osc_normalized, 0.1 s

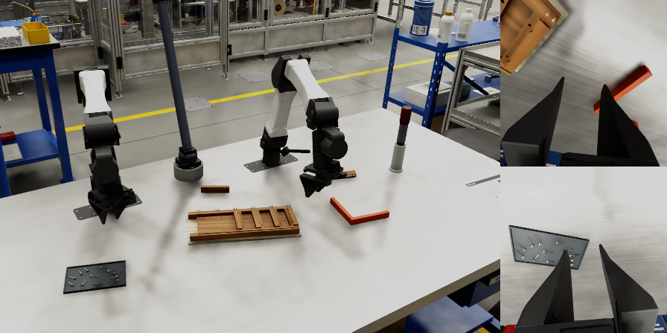R 280 -356 107, 18 3 -98, -14 99 0, 36. L 399 219 83, 15 3 -99, -22 97 -1, 44. Camera 1417 -640 873, -75 47 -48, 52 85 2

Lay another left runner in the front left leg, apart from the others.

[0.000, 0.000, 0.000, 0.000, 0.000, 0.000, 0.05, -0.032, 0.143, 0.006, -0.004, 0.013, 0.110, -0.28]
